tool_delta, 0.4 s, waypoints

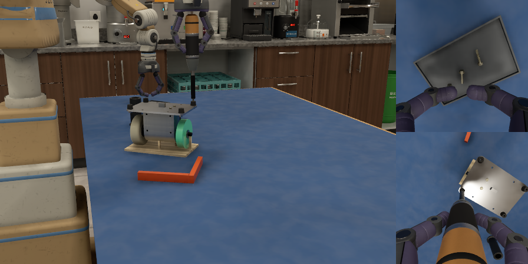R -16 100 1185, 1 100 1, -99 1 -16, 29, tips 0 -23 146, 0 23 146. L -196 337 1706, 0 100 -1, 82 0 58, 11, tips 0 14 130, 0 -14 130. Base. Camera 1139, 0 27 96, 100 0 0

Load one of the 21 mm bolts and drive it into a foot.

R502499499499499500485t500525490i500466483 L500500500500500500499t500500500i500500501 B500500500
